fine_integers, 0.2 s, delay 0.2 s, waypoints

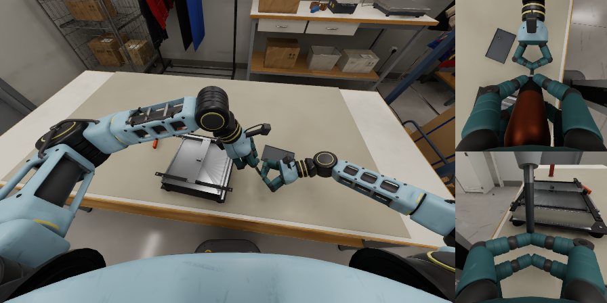R 375 -121 96, 0 91 -42, 100 -1 -1, 0, tips 19 -5 108, 19 5 108, -19 6 110, -19 -6 110. L 374 -69 226, 3 -44 -90, -100 -2 -3, 5, tips 21 10 128, 19 -11 129, -19 -3 129, -19 7 130. Base. Head 0 55. Camera 126 -2 624, 57 0 -82, 0 -100 0
37482,-12070,9643,-15308,-15100,-9642,0,1857,-466,10848,1857,450,10819,-1857,585,10983,-1857,-557,10975,37384,-6909,22600,19916,-19682,4946,482,2126,991,12811,1857,-1110,12943,-1857,-251,12887,-1857,732,13018,0,0,0,-7,9613

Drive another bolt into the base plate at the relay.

37355,-12291,9553,-15226,-15251,-9659,0,1857,-867,10870,1857,867,10830,-1857,1019,11013,-1857,-1006,11015,37359,-6975,22519,19913,-19678,4808,18,1856,-509,11966,1857,1603,11225,-1857,2392,10936,-1857,-2351,10920,3,10,3,-108,9597
